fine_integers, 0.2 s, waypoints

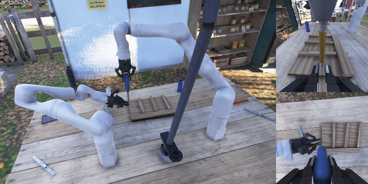R 420 136 1053, 0 -1 -100, -8 -100 1, 32. L 420 160 852, -3 -88 -47, -100 3 1, 14. Camera -545 268 1596, 81 -17 -56, -24 -97 -5
41979,13576,105281,31337,-1272,4,3198,41963,15968,85190,15325,-15695,9183,1400

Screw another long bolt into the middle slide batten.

41960,13589,105357,31332,-1278,-5,2227,41961,15965,85197,15332,-15704,9177,1748
